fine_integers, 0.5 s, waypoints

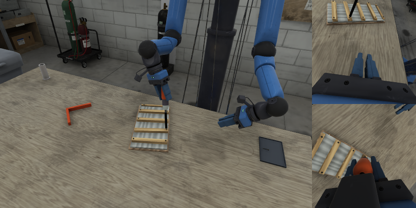R 533 -104 166, 6 42 -91, 40 82 41, 39. L 499 159 85, 0 -77 -63, -100 0 0, 12. Base. Camera 1239 183 665, -74 -35 -58, -43 90 1
53293,-10359,16562,-6358,-29749,-6698,3861,49852,15883,8538,16963,-16912,7977,1156,0,0,0

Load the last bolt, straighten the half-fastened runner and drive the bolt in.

52934,-10590,18336,-6353,-29793,-6855,115,49843,15890,8525,16965,-16915,7977,1156,-3,12,0
